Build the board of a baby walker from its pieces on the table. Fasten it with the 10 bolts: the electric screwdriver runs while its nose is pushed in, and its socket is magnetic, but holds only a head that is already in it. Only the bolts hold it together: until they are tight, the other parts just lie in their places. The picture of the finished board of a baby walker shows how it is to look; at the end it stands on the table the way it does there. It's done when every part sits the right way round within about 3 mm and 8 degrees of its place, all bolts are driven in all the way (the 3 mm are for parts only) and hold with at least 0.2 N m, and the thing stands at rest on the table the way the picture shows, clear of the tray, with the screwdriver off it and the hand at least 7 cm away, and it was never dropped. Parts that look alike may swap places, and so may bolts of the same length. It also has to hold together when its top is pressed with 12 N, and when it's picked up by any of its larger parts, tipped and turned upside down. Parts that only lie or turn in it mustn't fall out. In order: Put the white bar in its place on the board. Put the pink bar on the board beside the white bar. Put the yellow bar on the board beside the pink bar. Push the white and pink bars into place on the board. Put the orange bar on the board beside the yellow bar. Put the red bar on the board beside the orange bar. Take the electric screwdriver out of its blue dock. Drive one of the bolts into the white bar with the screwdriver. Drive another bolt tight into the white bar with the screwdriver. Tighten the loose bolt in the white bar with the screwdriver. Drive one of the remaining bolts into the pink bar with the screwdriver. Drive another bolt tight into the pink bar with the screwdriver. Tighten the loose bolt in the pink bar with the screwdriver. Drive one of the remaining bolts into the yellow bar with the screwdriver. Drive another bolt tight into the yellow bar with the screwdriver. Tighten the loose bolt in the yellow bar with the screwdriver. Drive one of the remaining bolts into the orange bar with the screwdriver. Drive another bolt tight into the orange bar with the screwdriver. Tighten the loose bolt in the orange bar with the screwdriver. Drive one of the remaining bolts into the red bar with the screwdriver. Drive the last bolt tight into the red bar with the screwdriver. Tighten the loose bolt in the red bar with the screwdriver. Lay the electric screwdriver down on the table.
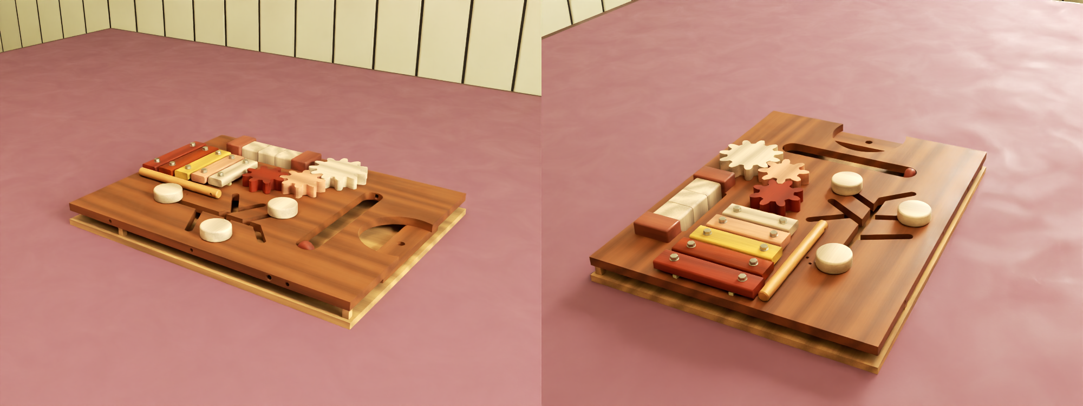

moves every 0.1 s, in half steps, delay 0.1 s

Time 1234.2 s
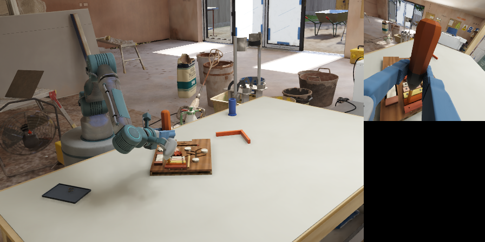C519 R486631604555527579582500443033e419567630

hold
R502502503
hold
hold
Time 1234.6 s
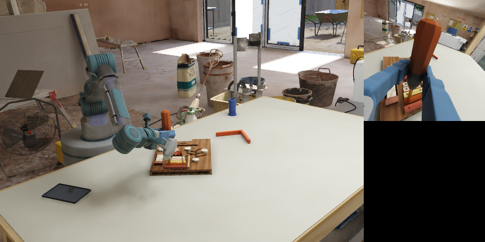C519 R486631604555527579582500443033e419567630

R500502503
hold
hold
hold
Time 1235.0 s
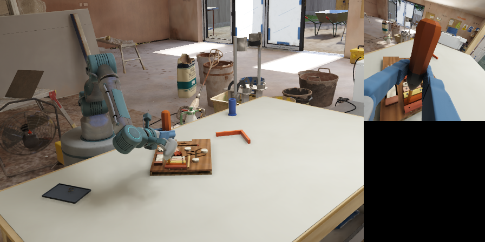C519 R486631604555527579582500443033e419567630

hold
R500502503
hold
hold
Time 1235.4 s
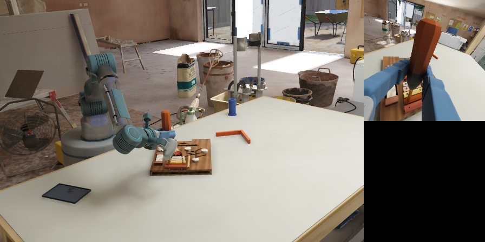C519 R486631604555527579582500443033e419567630

R501502504
hold
hold
R499502503
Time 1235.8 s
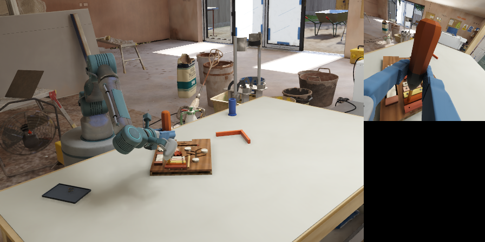C519 R486631604555527579582500443033e419567630

hold
hold
hold
hold
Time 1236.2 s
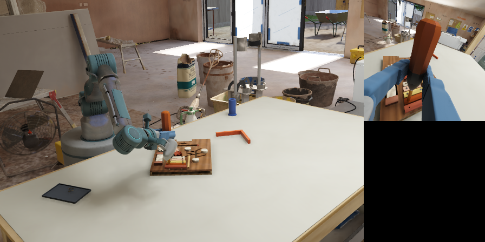C519 R486631604555527579582500443033e419567630

hold
R499502503
hold
hold
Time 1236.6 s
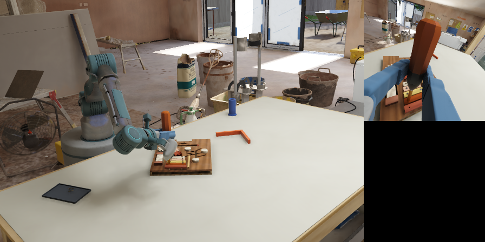C519 R486632604555527579582500443033e419567630

hold
hold
R501502502
hold
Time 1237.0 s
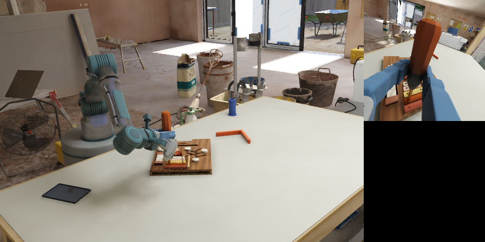C519 R486632604555527579582500443033e420567630

hold
hold
R501498504
R501494504
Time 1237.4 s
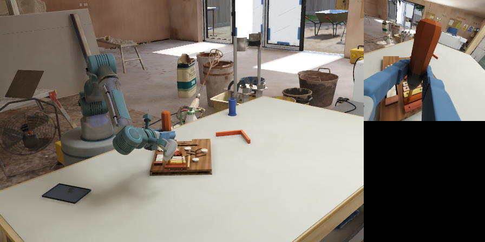C519 R486632604555527579582500443033e420568630

R501494504
R500494503500498500500
R500494503500496500500
R501494504500494500500
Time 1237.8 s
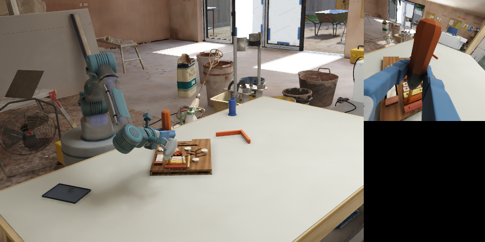C519 R486631604554527580583500444033e420567630

hold
R499492503499498498500
R499490503
R499490503
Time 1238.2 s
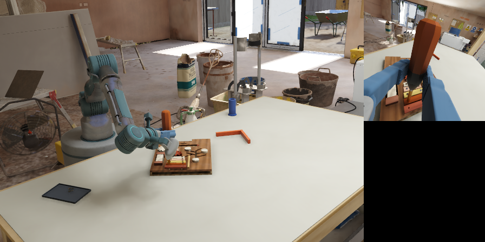C519 R486631604552527581584500446033e420568630

R499490503
R499490503
hold
hold
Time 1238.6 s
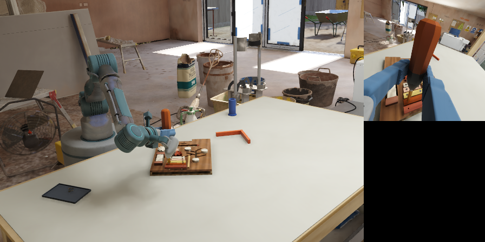C519 R486629604552527581584499446033e420567630

hold
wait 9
R499494503
R499490503
R499488503
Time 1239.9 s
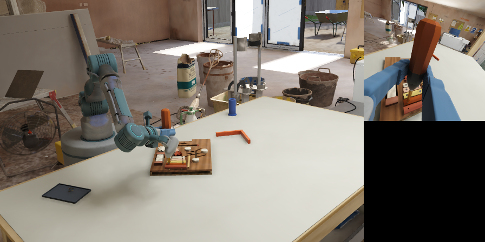C519 R486629604552527581584499446033e420567631

R500486504
R507482503501502502500
R514476500501506502500
R529478498500512500500
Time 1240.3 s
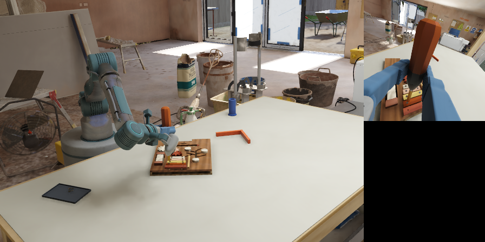C519 R486627605553527581584500445033e420566631

R550484495500518500500
R558494496500520500500
R549502495500518500500
R529504497500512500500
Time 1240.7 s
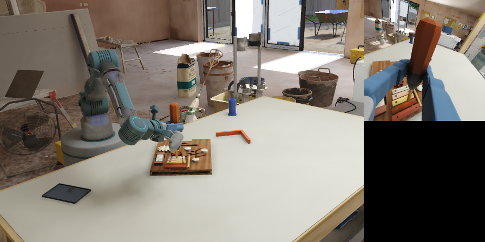C519 R497624603562527573576500435033e422564634

R513504499500506500500
R503504503
R500506503
R499504501
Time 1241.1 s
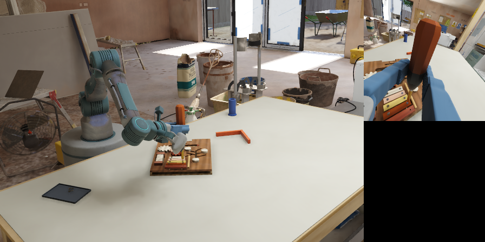C519 R500626603565527571573500432033e422564634

R499502501
R500500503
R500500503
R498500504
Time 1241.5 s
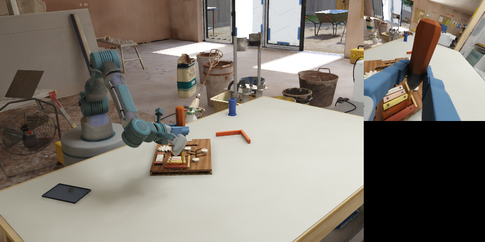C519 R500627602565527571573500432033e423565633

R498500504
hold
hold
hold
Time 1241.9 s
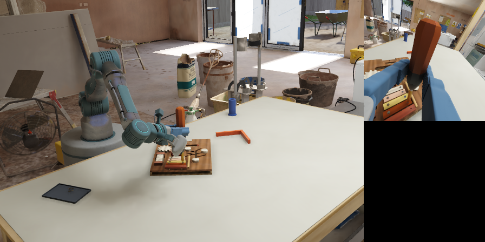C519 R499628603565527571574500432033e423565633

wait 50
R500498503
R500500503
R499502501
R499502501
R500500503
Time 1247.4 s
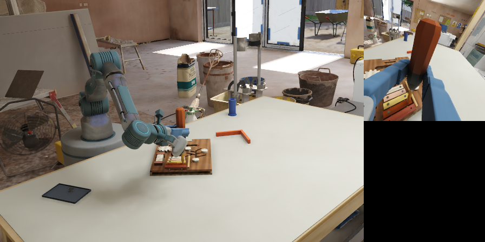C519 R499629602565527571574500432033e423565633

R500500503
R500498503
hold
hold
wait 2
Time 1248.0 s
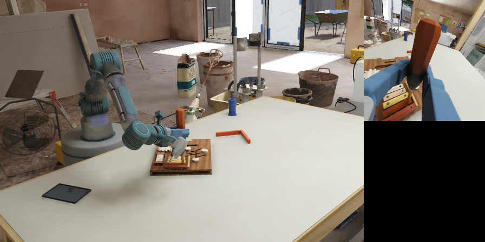C519 R499630603565527571574500432033e423566633

R500500503
R501502501
R501504501
R500506503
hold
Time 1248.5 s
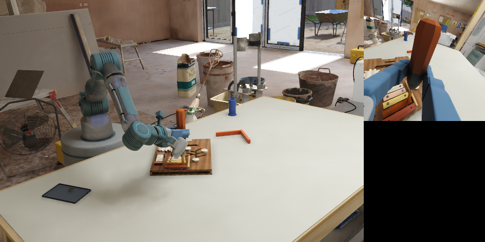C519 R500631602565527571574500432033e423566632

R498502504
hold
R498504504
hold
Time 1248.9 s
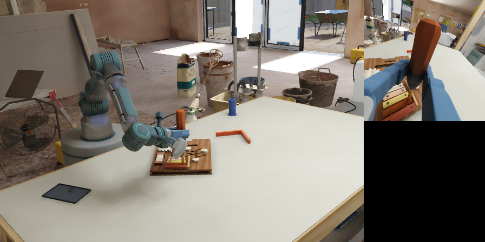C519 R499631603565527571573500432033e423566632

R499502501
R499502501
R500504500
R501504501
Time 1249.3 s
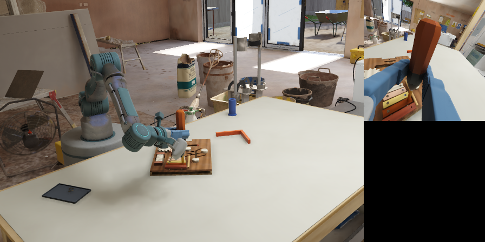C519 R499631602565526571574500432033e423567632

hold
R501504504
hold
hold
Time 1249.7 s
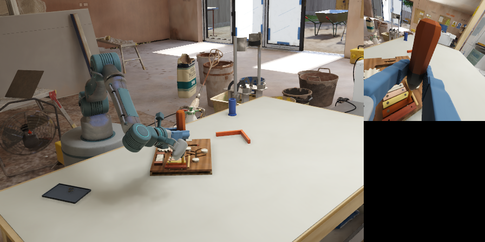C519 R500631602565527571574500432033e423567632

R498502504
hold
R500504503
R500504503
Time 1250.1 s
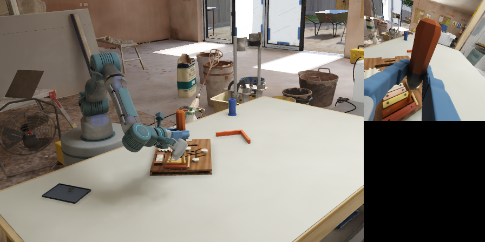C519 R499631603565527571573500432033e423567632

hold
hold
hold
R500504503
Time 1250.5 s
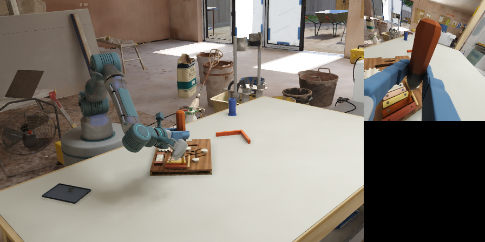C519 R500631602565527571574500432033e423567632

hold
hold
hold
R500504503
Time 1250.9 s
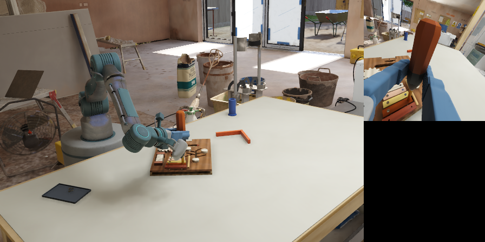C519 R500632602565527571574500432033e423567632

hold
hold
hold
hold
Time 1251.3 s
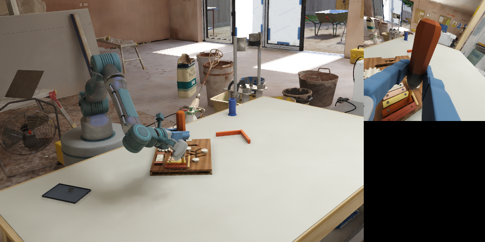C519 R500632602565527571574500432033e423567632

R500504503
hold
hold
hold
hold
hold
hold
hold
hold
R500504503
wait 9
R500500503
R500496503
R500496503
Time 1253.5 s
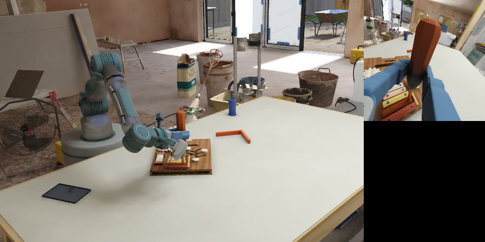C519 R500631602565527571574500432033e423567632

R498498504497498500500
R498498504499496499500
R498496504500494500500
hold
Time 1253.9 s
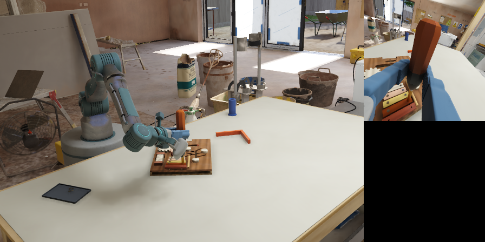C519 R499631603563527573575500434033e424568632

R500496503498498501500
R500494503
R500492503
R500490503
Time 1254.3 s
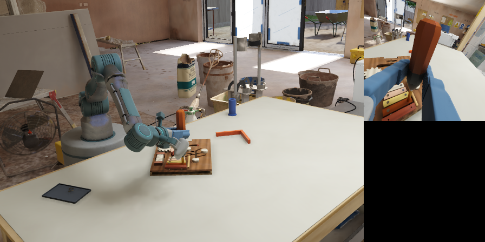C519 R500631603563527573576500435033e424568632

R500488503
hold
hold
hold
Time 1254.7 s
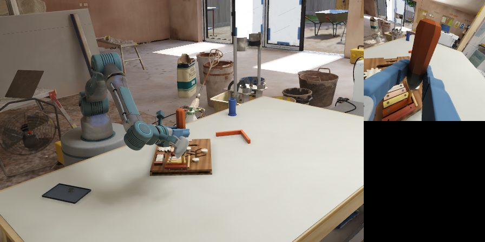C519 R500630603563527573576500435033e424567632

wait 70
R500494503
R498490501
R498488501
R497486503
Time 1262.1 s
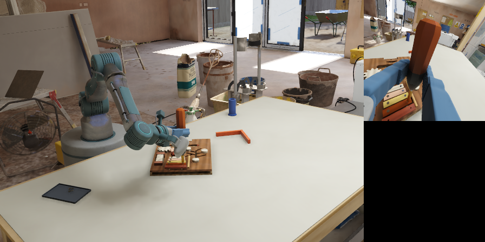C519 R500629603563527573576500435033e424567632

R497482505500498500500
R492474506496496501500
R482474510487492503500
R463484515478488505500
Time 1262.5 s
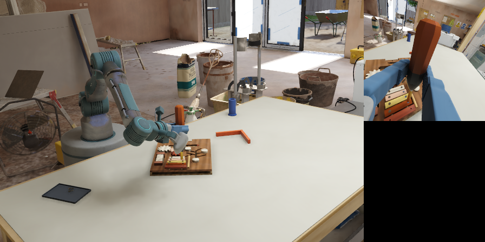C519 R498625604560531574578498437033e423564634

R448496517472482506500
R441500517471480508500
R439502515472478508500
R435506516473476506500
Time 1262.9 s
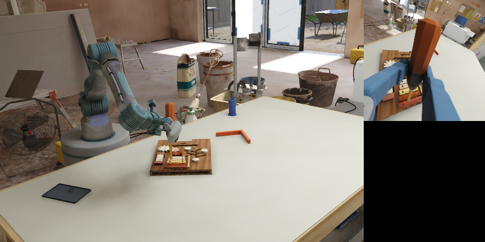C519 R486625607548549573586489450033e419556640

R433508514474472506500
R431508513475472509500
R431508511478470509500
R429508508480470509500
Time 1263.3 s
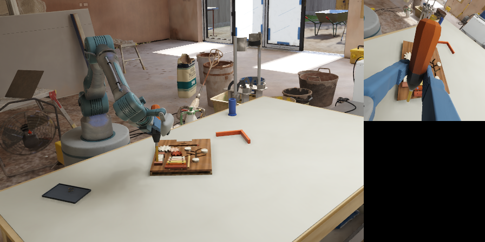C519 R471628609532564570594486470033e416550645

R427506505481468507500
R425506501483468508500
R423504497485466508500
R421504495489466509500
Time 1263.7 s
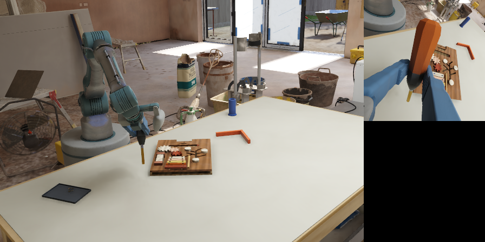C519 R455630609512574566599488495033e414547648

R420504492490464510500
R418502490492464510500
R419500488493464509500
R419498485496464512500
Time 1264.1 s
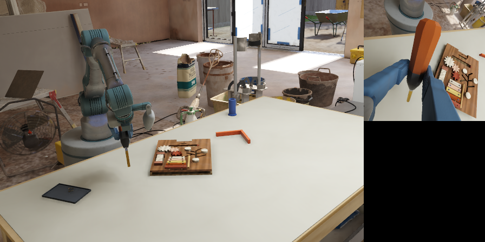C519 R438632607491578562598494521033e412545649

R420496480499464512500
R421494477500464513500
R422494474503464514500
R425492472505464513500
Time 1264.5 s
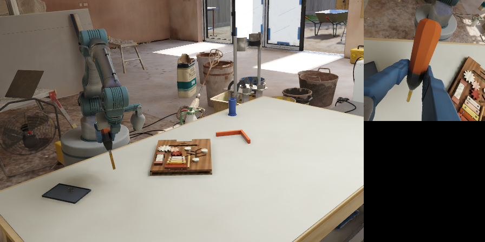C519 R421631602469576557589501546033e411546648

R426490469508466515500
R429486467509468517500
R433486464510468517500
R435486463512468517500
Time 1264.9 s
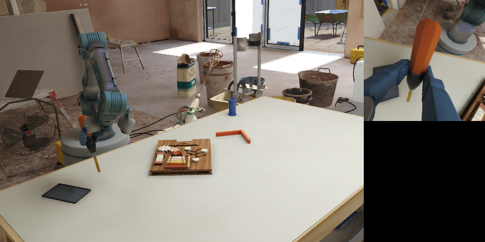C519 R408630595451570553577506564033e411548645

R439486461514470517500
R441488460516472521500
R445492459518472522500
R448498458518474521500
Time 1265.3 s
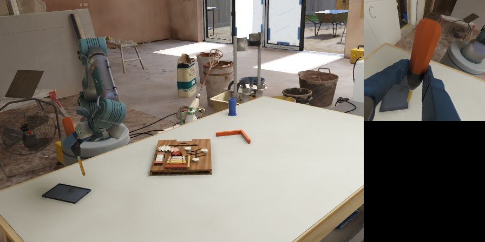C519 R395628587433557547561506579033e411553640

R453506458519476521500
R462516459520476522500
R473526465518480522500
R489530476514486517500
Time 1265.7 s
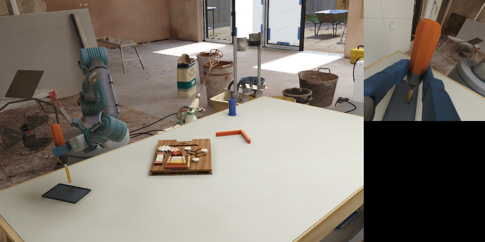C519 R385632577417537541544501590033e413564631

R499526489508490512500
hold
R501500502
hold
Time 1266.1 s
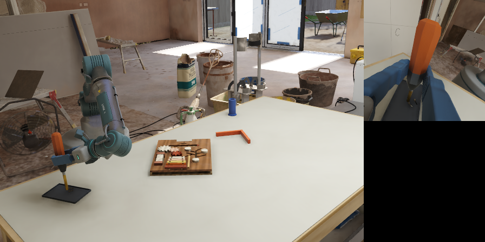C519 R385635575413531538540500592033e415568628

hold
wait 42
R502496504
R504496505
R507498506
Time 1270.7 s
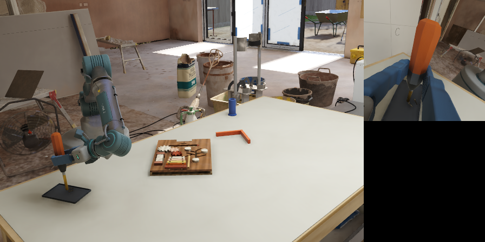C519 R385636575413531539540500591033e415568628

R507498506
R504498505
R502500504
R501502502
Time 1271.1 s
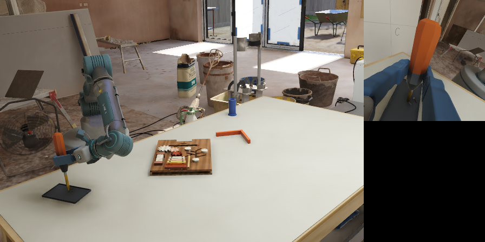C519 R386636575413531539540500591033e416568628

R499500503
R499498503
R500498504
R502500504
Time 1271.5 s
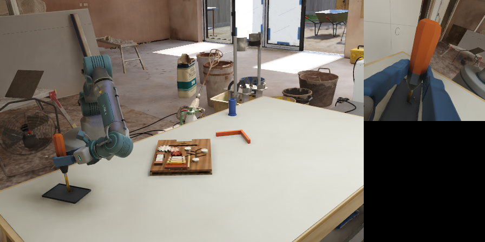C519 R386637575413531539540500591033e416568628

hold
R501498502
R501496502
hold
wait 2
